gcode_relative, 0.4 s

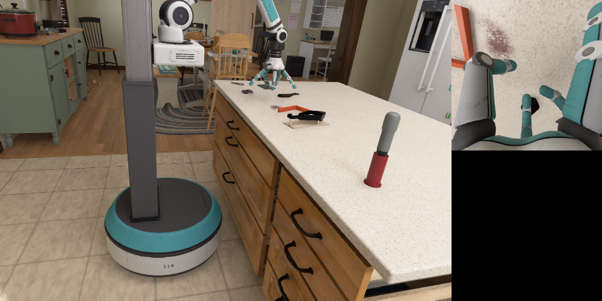R 568 119 849, 0 0 -100, 27 96 0, 54, tips 0 -41 143, 113 -37 129, 19 26 133, -19 26 134, -112 -37 129. Base. Camera -51 -1357 1184, 23 88 -41, 97 -23 6

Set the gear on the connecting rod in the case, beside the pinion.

G91 G1 X-19.5 Y84.7 Z0.4 A-0.1 B0.0 C15.4 S36.7
M100 (thumb) 0.0 11.4 -5.9
M100 (index) -2.8 1.0 2.7
M100 (middle) -6.0 -8.0 -4.8
M100 (ring) 5.0 -7.1 -5.0
M100 (little) 3.5 0.9 3.1
